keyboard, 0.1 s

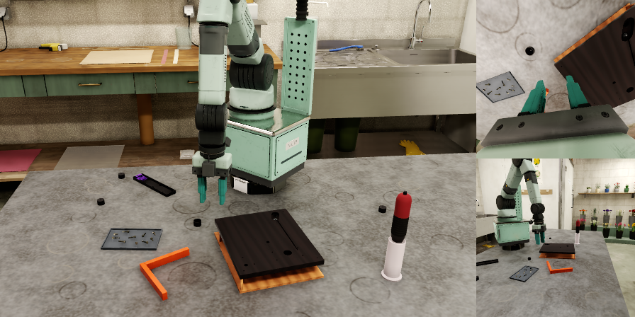R -68 588 1074, -1 100 -6, 98 0 -19, 42. Camera 712, 0 40 92, 100 0 0

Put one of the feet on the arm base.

> a10 f13 w14 i1 e2
